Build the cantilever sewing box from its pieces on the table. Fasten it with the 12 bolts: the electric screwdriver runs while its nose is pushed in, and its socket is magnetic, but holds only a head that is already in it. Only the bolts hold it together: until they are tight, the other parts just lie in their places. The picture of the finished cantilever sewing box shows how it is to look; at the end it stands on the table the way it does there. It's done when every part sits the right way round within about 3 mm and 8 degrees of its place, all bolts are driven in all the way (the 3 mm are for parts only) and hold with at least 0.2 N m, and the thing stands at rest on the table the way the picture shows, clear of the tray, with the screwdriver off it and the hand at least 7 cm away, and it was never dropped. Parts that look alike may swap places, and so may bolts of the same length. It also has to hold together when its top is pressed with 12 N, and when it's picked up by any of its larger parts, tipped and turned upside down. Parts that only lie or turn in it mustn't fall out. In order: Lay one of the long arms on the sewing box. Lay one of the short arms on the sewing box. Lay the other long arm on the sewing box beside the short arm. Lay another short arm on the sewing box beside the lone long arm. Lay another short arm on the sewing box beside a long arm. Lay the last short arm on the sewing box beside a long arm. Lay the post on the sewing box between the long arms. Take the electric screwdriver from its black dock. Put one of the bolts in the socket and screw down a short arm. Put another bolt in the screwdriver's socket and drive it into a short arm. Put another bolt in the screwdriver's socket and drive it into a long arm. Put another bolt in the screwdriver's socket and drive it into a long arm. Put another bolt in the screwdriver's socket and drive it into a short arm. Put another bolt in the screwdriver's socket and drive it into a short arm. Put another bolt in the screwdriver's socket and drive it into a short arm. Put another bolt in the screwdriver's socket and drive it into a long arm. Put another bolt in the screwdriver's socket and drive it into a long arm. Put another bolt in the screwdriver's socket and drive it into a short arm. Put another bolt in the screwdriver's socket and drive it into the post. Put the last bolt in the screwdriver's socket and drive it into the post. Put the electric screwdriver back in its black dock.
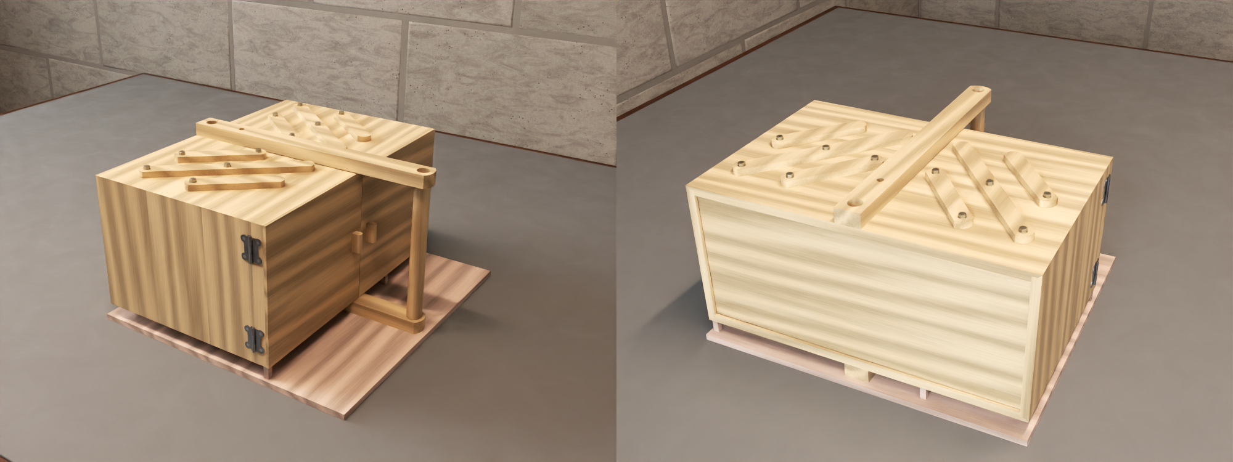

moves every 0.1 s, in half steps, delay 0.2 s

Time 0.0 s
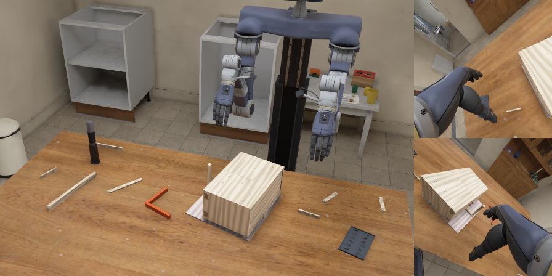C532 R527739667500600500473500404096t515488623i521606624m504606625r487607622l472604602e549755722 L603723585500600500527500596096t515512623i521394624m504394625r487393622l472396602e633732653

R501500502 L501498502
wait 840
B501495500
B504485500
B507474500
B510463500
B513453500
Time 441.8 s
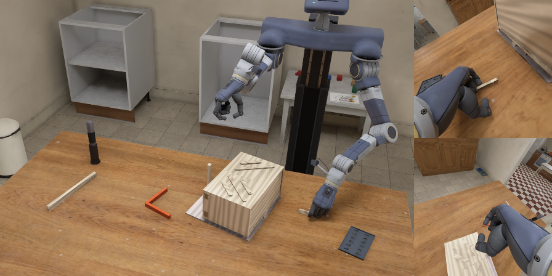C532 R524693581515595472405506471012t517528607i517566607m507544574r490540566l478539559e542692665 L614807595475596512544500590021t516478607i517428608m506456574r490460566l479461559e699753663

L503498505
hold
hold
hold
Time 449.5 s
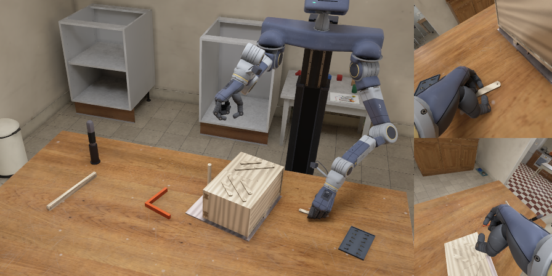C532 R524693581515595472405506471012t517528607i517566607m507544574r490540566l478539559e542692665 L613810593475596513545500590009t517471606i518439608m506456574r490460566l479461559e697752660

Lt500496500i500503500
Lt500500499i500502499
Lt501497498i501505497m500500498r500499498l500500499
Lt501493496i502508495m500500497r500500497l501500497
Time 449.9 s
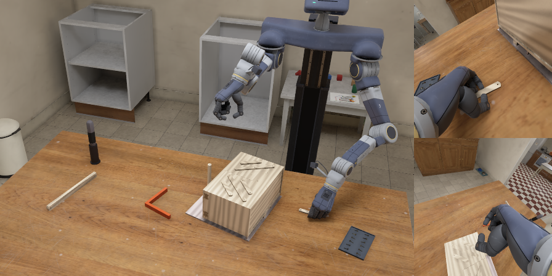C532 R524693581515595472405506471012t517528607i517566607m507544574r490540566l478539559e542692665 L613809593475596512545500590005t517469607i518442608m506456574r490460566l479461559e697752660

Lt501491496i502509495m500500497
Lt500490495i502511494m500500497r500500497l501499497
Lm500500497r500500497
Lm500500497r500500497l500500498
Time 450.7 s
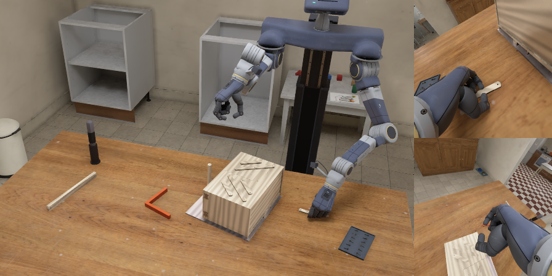C532 R524693581515595472405506471012t517528607i517566607m507544574r490540566l478539559e542692665 L613809593475596512545500590004t518467607i518442608m507456567r491460559l479460553e698752660

hold
Lm500499498r499499499
Ll500499499
Lr499499499
Lr500499499
hold
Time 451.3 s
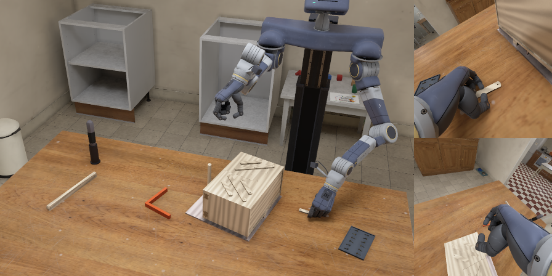C532 R524693581515595472405506471012t517528607i517566607m507544574r490540566l478539559e542692665 L613809593475596512545500590004t518467607i518442608m507455563r490458556l478458551e698752660

Lr500499499
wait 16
Li502512493
hold
R501490502 L501490502e498488497
R501472502 L501474502e498472497
R500458504e500456500 L499458503e498458497
R501452506 L500452504e498452497
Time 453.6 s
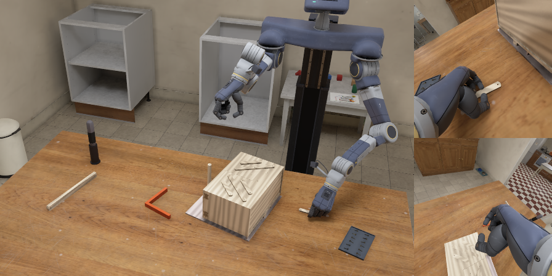C532 R524691581515595472405506471012t517528607i517566607m507544574r490540566l478539559e542691665 L613808593475596513545500590004t518467607i518442608m507455563r490457556l479458551e698751660

R500454504 L501454502e496452498
R502466503 L501466502e496462498
R501484502 L499482503
hold
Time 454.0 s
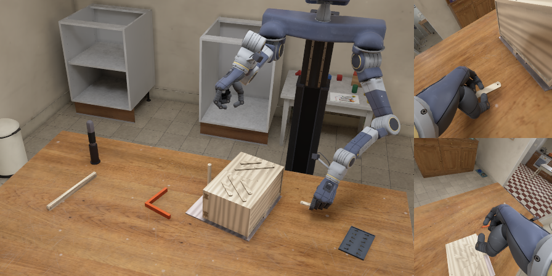C532 R524681581515595472405506471012t517528607i517566607m507544574r490540566l478539559e542682665 L613798593475596512545500590004t518467607i518442608m507455563r490457556l479458551e698741660

hold
hold
hold
hold
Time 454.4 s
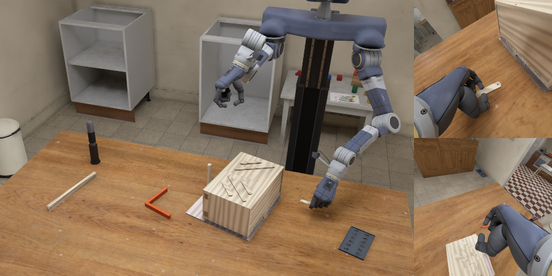C532 R524680581515595472405506471012t517528607i517566607m507544574r490540566l478539559e542680665 L613797593475596513545500590004t518467607i518442608m507455563r490457556l479458551e698739660

hold
hold
hold
B502499500
Lt500491495 B508498500
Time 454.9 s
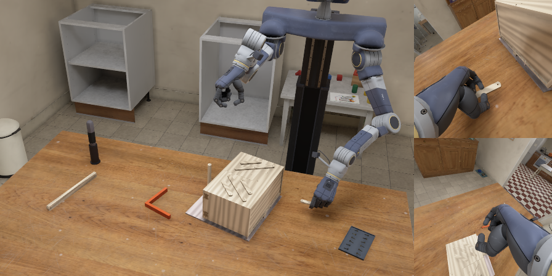C532 R524680581515595472405506471012t517528607i517566607m507544574r490540566l478539559e542680665 L613797593475596512545500590004t518467607i518442608m507455563r490457556l479458551e698739660

B516495500
B523493500
B531491500
B537489500
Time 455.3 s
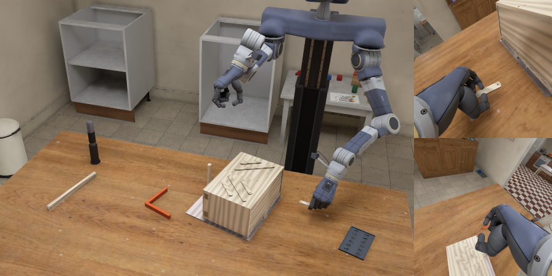C532 R521680576515595472405506471012t517528607i517566607m507544574r490540566l478539559e539679660 L610797588475596512545500590004t518467607i518442608m507455563r490457556l479458551e694739655

B542487500
B546485500
B549485501
B550485501
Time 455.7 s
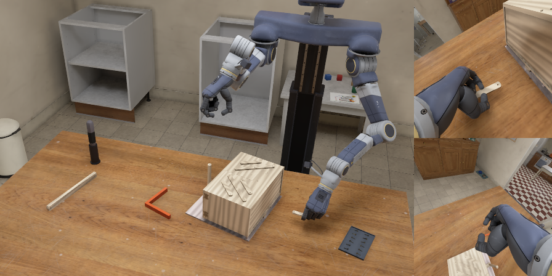C532 R510680560515595472405506471012t517528607i517566607m507544574r490540566l478539559e528679644 L599797571475596512545500590004t518467607i518442608m507455563r490457556l479458551e683739639

B550485500
B549485500
B546486500
R501496506 B541487500
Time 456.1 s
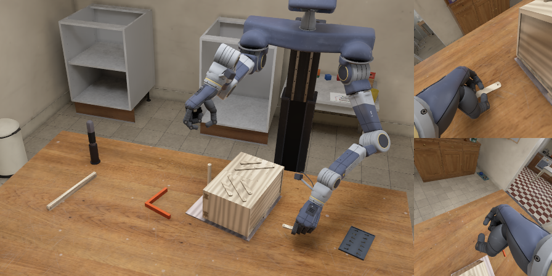C532 R497680540515595472405506471012t517528607i517566607m507544574r490540566l478539559e515680624 L586797551475596513544500590004t518467607i518442608m507455563r490457556l479458551e671739619

B536488500
B530490500
B523493500
B516496500
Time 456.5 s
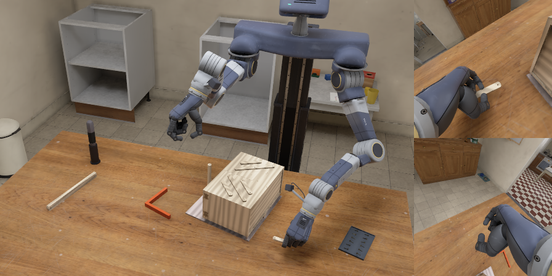C532 R488680527515595472405506471012t517528607i517566607m507544574r490540566l478539559e507680612 L577797538475596513544500590004t518467607i518442608m507455563r490457556l479458551e663739608

B508498500
hold
hold
hold
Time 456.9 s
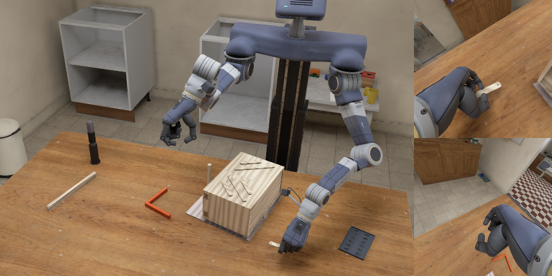C532 R485680521515595472405506471012t517528607i517566607m507544574r490540566l478539559e503680606 L574797533475596513544500590004t518467607i518442608m507455563r490457556l479458551e659739601

hold
hold
hold
hold
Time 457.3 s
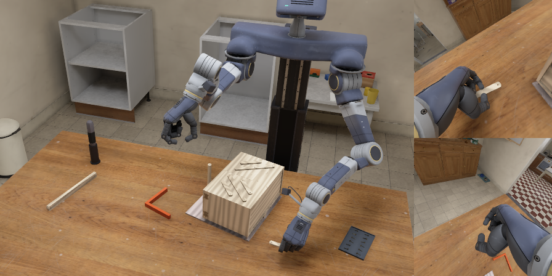C532 R485680522515595472405506471012t517528607i517566607m507544574r490540566l478539559e503679606 L574797534475596512544500590004t518467607i518442608m507455563r490457556l479458551e659739601

hold
hold
hold
hold
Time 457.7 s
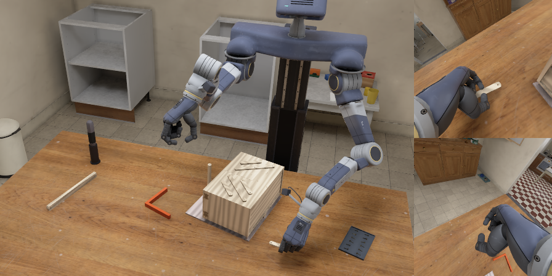C532 R485680522515595472405506471012t517528607i517566607m507544574r490540566l478539559e503679606 L574797533475596512544500590004t518467607i518442608m507455563r490457556l479458551e659739601

hold
hold
hold
hold
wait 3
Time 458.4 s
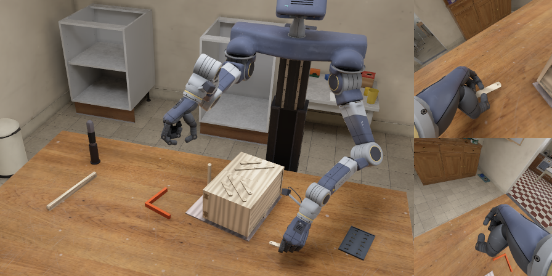C532 R485680522515595472405506471012t517528607i517566607m507544574r490540566l478539559e503679606 L574797533475596512544500590004t518467607i518442608m507455563r490457556l479458551e659739601

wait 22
L501494502500504500500
L501488502500508500500
L500476504498516501500
L498462508498526501500
L497448511500536500500
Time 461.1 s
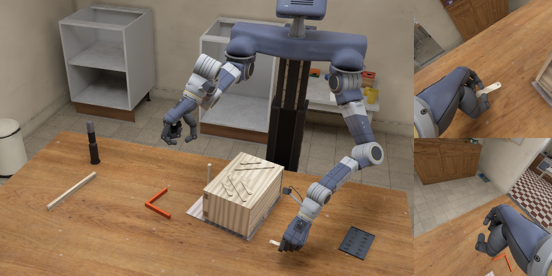C532 R485680522515595472405506471012t517528607i517566607m507544574r490540566l478539559e503679606 L574795534476596514549500587004t518467607i518442608m507455563r490457556l479458551e659738600

L497436515500546500500
L493430525498554501500
L490430531499558503500
L486432540501558502500e495462464
